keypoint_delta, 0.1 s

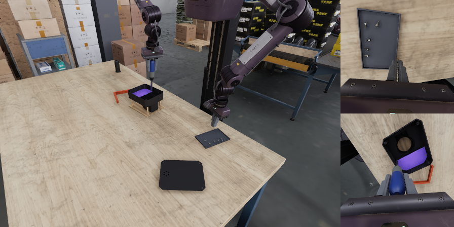R -101 397 1059, -7 99 13, -91 -1 -41, 30. L 231 589 790, -7 100 5, -46 -8 88, 2. Base. Camera 1394, 1 55 83, 100 -1 0

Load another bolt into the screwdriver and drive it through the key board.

R500501502473499484528500508 L486486519469489534462497523 B500500500
